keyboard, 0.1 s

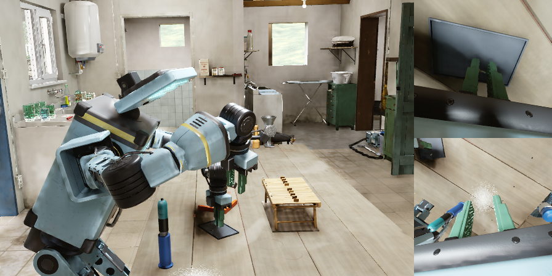R 70 352 1049, -1 94 33, 65 26 -72, 32. L 28 622 1415, 0 100 1, 51 0 -86, 14. Base. Camera 1416, -1 20 98, 100 3 0

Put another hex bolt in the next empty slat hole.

L> d1 s1 e7 x3
